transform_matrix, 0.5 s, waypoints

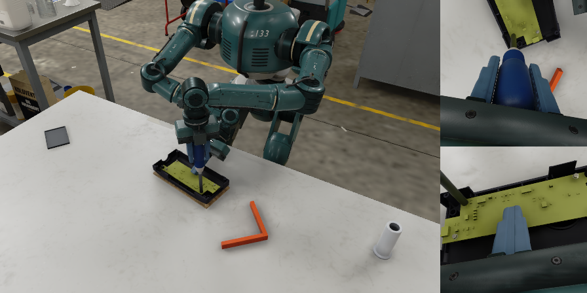R 492 29 44, 83 -14 -53, -17 -99 0, 0. L 551 87 177, -1 1 -100, -71 71 1, 34. Base. Camera 1180 531 854, -66 -39 -64, -51 86 0
right matrix: 0.527 -0.165 0.834 0.492 -0.087 -0.986 -0.140 0.029 0.846 0.001 -0.534 0.044; gripper: 0.000
left matrix: -0.706 -0.708 -0.007 0.551 -0.708 0.706 0.012 0.087 -0.004 0.013 -1.000 0.177; gripper: 0.034
base: 0.000 0.000 0.000

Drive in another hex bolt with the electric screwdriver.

right matrix: 0.535 -0.165 0.829 0.493 -0.087 -0.986 -0.140 0.028 0.841 0.003 -0.542 0.041
left matrix: -0.719 -0.695 -0.008 0.549 -0.695 0.719 0.012 0.083 -0.003 0.014 -1.000 0.213; gripper: 0.000
